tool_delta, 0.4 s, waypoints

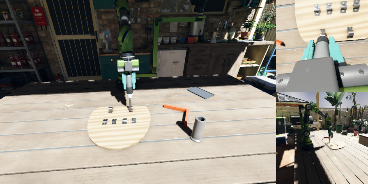R -46 256 550, 2 99 -15, -99 0 -14, 32. Camera 422, -1 47 88, 100 2 0

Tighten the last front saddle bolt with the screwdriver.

R500500504500499500469
